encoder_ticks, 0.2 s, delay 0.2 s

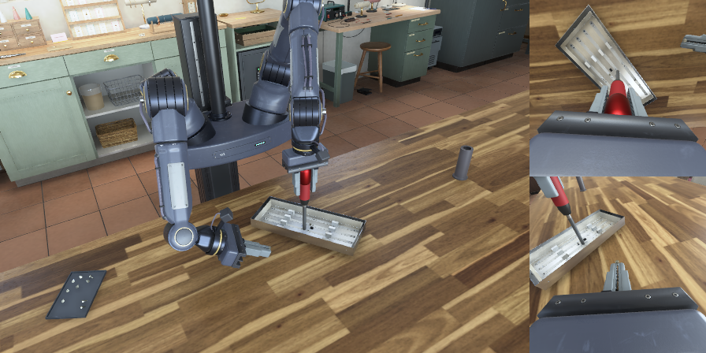R joints 5 72 -27 77 80 69 32, 567 -131 61, 21 85 -48, 97 -24 -2, 2. L joints -28 53 -11 88 -13 48 21, 497 34 154, -1 0 -100, -16 -99 0, 35. Torso joints 561. Base. Camera 1233 -435 742, -76 37 -53, 46 89 -6
2102,2865,1746,2925,2953,2835,2407,2,1729,2650,1921,3047,1902,2599,2287,35,561,0,0,2048

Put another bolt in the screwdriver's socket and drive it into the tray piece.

2112,2997,1784,2691,2893,2982,2471,0,1728,2655,1919,3051,1900,2586,2289,25,563,0,0,2048
